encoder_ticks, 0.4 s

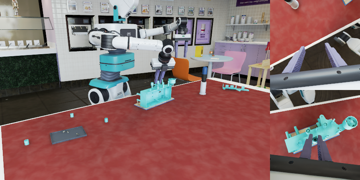R joints 88 38 -94 73 -58 91 -101, 466 -163 158, -37 38 -85, 72 70 0, 16. L joints 103 55 -88 102 -80 101 4, 450 280 259, 0 0 -100, -69 -72 0, 66. Torso joints 350. Base. Camera 960 -1222 462, -51 81 -30, 85 53 -1
3048,2483,984,2879,1386,3079,904,16,3220,2678,1046,3211,1136,3193,2095,66,350,0,0,2048

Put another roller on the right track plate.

3010,2456,1004,2767,1443,3135,830,0,3220,2678,1046,3211,1136,3193,2096,66,350,0,0,2048
